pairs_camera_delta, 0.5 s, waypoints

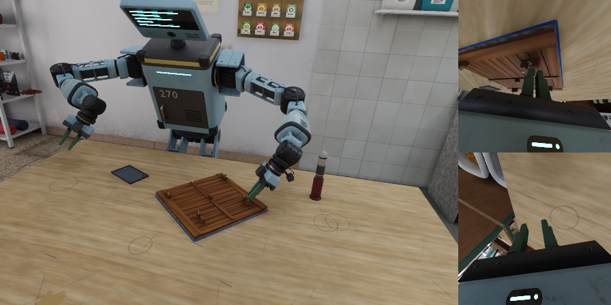R -689 -32 1242, -58 81 0, 78 55 30, 28. L 83 156 1083, -60 75 27, 8 40 -92, 6. Base. Camera 646, 4 -91 -41

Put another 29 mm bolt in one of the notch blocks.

R: position x=+0 y=+0 z=+0 | L: position x=-1 y=+9 z=+4 rotation rx=-0.1 ry=+0.0 rz=+0.0 grip=-6 | base forward=+0 left=+0 turn_left=+0.0
